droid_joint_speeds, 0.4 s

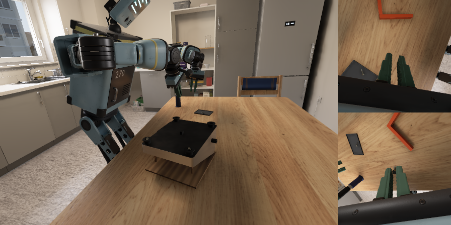R joints 112 46 -95 113 -86 62 -104, 463 -114 215, 7 40 -91, -16 -90 -41, 8. L joints 112 37 -99 95 109 -62 -28, 504 95 187, -8 -43 -90, -98 -14 15, 12. Torso joints 450. Base. Camera 652 -931 419, -27 90 -34, 96 27 -7

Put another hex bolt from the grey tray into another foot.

[0.09, 0.13, -0.15, -0.18, -0.06, 0.52, -0.27, 1.00, 0.04, -0.17, -0.27, -0.31, -0.19, -0.07, 0.44, 0.89, -0.001, 0.000, 0.000, 0.000]
